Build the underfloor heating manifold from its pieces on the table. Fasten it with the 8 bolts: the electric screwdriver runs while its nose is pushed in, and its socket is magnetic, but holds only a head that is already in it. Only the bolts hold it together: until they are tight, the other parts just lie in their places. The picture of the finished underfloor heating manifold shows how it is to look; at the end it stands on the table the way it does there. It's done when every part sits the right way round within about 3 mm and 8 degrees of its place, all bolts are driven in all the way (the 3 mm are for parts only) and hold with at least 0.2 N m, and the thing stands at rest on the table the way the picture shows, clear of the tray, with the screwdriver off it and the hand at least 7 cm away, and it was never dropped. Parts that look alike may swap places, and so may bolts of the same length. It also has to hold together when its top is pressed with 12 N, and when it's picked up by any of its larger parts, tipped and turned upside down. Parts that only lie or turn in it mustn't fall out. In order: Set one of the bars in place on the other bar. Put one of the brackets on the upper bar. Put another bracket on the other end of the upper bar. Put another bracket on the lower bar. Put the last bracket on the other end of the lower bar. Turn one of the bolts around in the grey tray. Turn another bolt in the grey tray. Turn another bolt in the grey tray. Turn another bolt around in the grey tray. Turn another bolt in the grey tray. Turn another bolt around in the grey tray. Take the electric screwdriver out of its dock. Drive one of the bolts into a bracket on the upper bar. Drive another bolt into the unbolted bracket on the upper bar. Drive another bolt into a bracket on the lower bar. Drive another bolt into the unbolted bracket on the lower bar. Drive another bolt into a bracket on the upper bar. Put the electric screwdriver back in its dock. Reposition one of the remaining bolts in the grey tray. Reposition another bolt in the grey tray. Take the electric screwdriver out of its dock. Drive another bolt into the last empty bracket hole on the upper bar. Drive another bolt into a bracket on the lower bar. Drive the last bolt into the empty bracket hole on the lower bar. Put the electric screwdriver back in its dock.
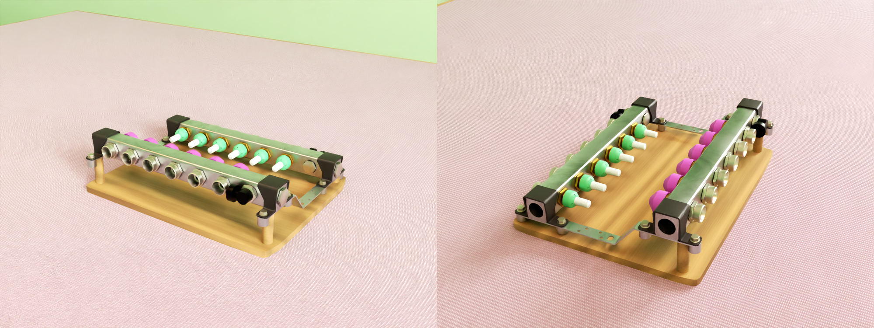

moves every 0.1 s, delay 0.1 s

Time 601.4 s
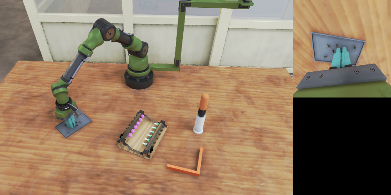C542 R411719442500600500459500409019e459615481

hold
hold
hold
hold
hold
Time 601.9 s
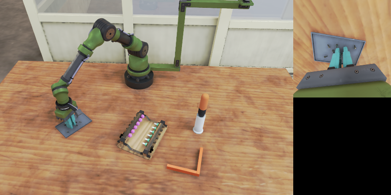C542 R411719441500600500459500409012e459615481

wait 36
R500500500
R500495500
R499489499500501500514
R497482491500506500500
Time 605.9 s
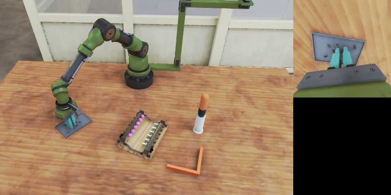C542 R411717441500600500459500409012e459614482

R496480483500511500500
R495488478500513500500
R495499478500513500500
R497506485500509500500
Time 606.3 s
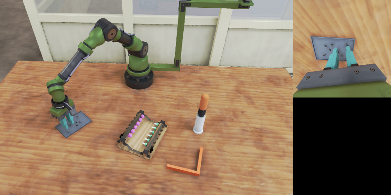C542 R409712433500600500443500418026e460617478

R498507493500504500500
R499505498
hold
hold
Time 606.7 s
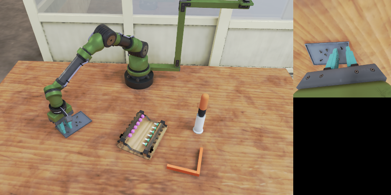C542 R409714431500600500440501420026e459619476

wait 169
R500500500500500500486
hold
hold
hold
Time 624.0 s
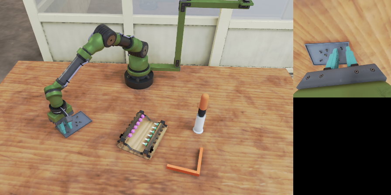C542 R409714431500600500440500420015e459619477

hold
R500501500
R500504500500498500500
R500507500500497500500
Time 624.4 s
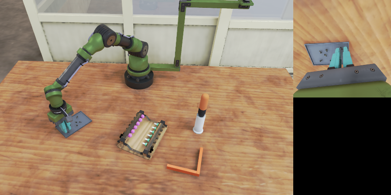C542 R409715431500600500441500419012e459619476

R500509500500496500500
R501509499
R501506500
R501504500
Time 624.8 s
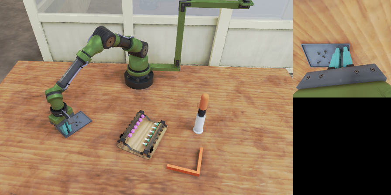C542 R409718431500600500444500417012e458621476

R500503500
R500502500500499500500
R500501500
R500501500
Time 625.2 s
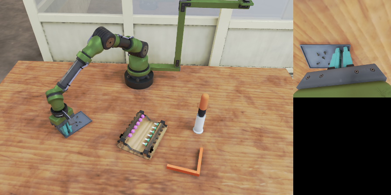C542 R409719431500600500445500417012e458621476

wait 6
R500500500500500500488
hold
hold
hold
hold
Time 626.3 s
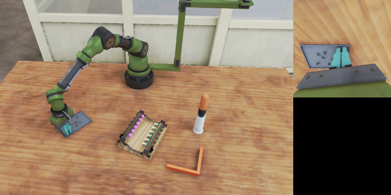C542 R409719431500600500445500417006e458621475

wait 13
R500499500
R501495500
R501489501500498500500
R500486501500488500500
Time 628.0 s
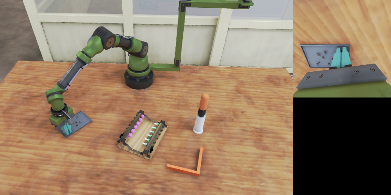C542 R409718431500600500445500416006e459620476

R498486501500476500500
R498489501500467500500
R498493502500461500500
R499495502500459500500
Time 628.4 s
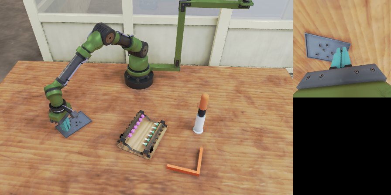C542 R409712432500600500488500401006e457617480

R500497502500458500500
R500498502500458500500
R500498502500458500500
R500498502500458499500
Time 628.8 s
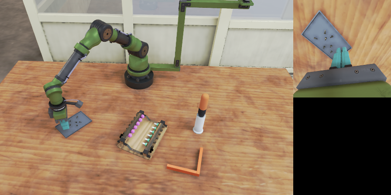C542 R409711433500600500541500409006e454616484

R499499502500458499500
R499500502500458500500
R500500502500458500500
R500500502500458500500e490500510
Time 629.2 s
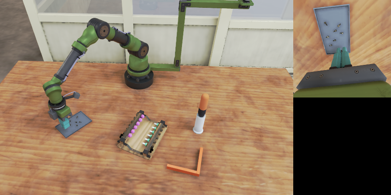C542 R409711434500600500587500450006e451615487

R499501503500458500500
R499502503500458500500
R499503502500458500500
R499504502500458500500
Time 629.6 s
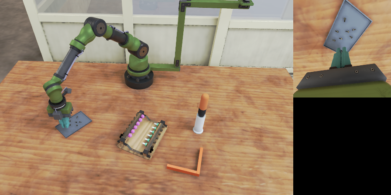C542 R408711435500600500599500511006e447616490

R499504502500459500500
R499506502500461500500
R499509503500465500500
R499512503500473500500
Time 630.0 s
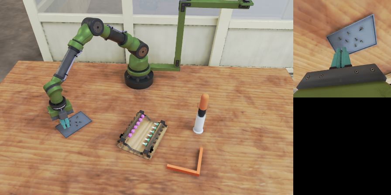C542 R408714436500600500572500569006e443617493

R499513502500481500500
R500510500500490500500
R501507499
R500504499
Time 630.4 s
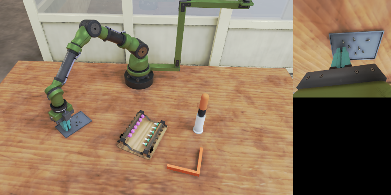C542 R408718436500600500559500581006e441619492

R500503500
hold
R500501501500500500514
R500502501500500500506
hold
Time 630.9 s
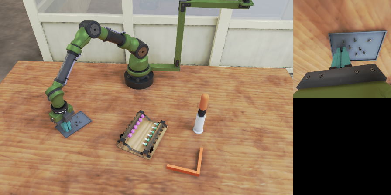C542 R408719436500600500559500581006e441620492

hold
R501502501
hold
hold
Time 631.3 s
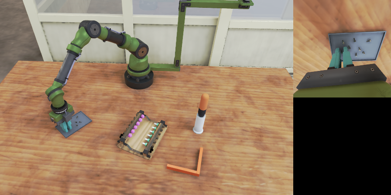C542 R408719436500600500559500581012e441620492

hold
hold
hold
hold
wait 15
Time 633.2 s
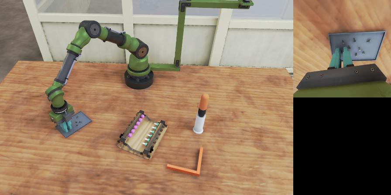C542 R408719436500600500559500581012e441620492

hold
hold
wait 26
R500497499
R501491500500501500514
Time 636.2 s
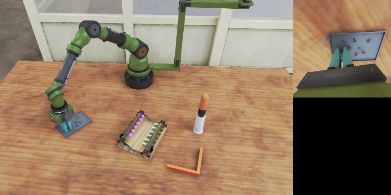C542 R408719436500600500559500581012e441619492

R502484503500508500500
R503480509500518500500
R505482514500529500500
R507487517500537500500
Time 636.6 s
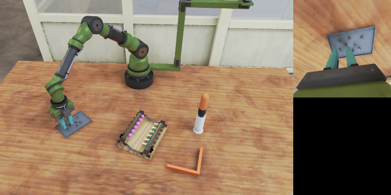C542 R409712439500600500577500564026e445613495

R509492520500542500500
R508495521500543500500
R508499520500541500500
R507502519500538500500
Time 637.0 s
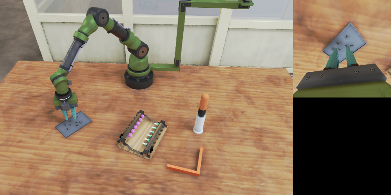C542 R413709448500600499600500507026e452607498

R507505517500532500500
R505508514501526500500
R503510509501516500500
R502509504500507499500
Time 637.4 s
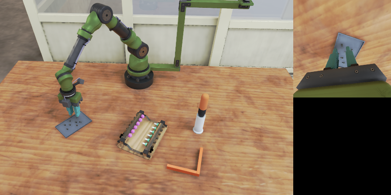C542 R415713454500600500595500469026e455605498

R501506501500502500500
hold
R500501500500500500500
hold
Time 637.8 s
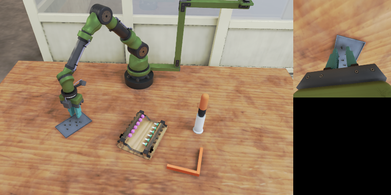C542 R415714454500600500594500467026e454605498

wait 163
R500500500500500500486
hold
hold
hold
hold
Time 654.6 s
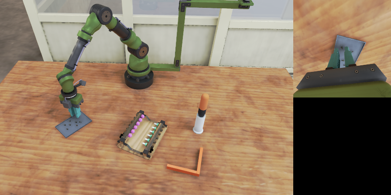C542 R415714454500600500594500467012e454605498

hold
R500501500
R500504500500501500500
R499507500500502500500
R499509500500503500500
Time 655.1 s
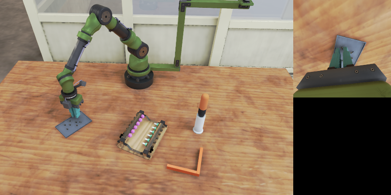C542 R415716454500600500594500466012e453606497

R499508500
R499507499500501500500
R500505499
R500503499
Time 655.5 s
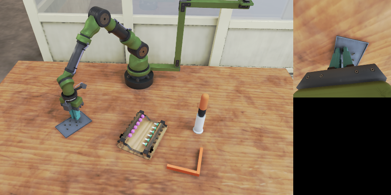C542 R414719454500600500593500464012e452608496

R500502500
R500501500
R501501500
hold
hold
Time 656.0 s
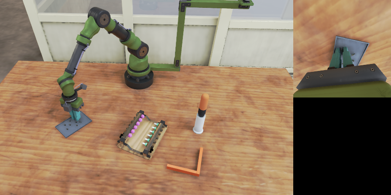C542 R415719454500600500593500464012e452608496

hold
hold
hold
hold
R500501500500500500488
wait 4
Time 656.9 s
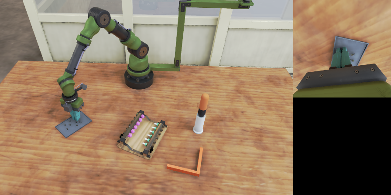C542 R415719454500600500593500464006e452608496

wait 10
R499499500
R500495500e499498505
R500490500500504500500
R501487501500513500500
R502487501500523500500
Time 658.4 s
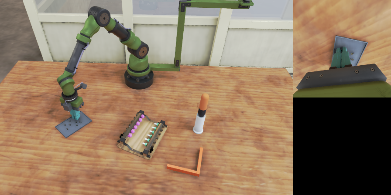C542 R415717454500600500591500459006e453606497

R503490502500533500500
R502493503500539500500
R501496503500541500500
R501498503500541500500
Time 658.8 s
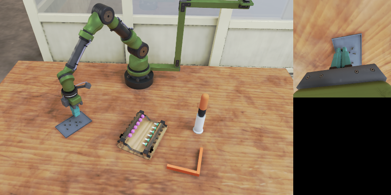C542 R416713455500600500561500421006e458604496

R502499503500541500500
R502500503500541500500
R502502502500541500500
R502503502500540500500
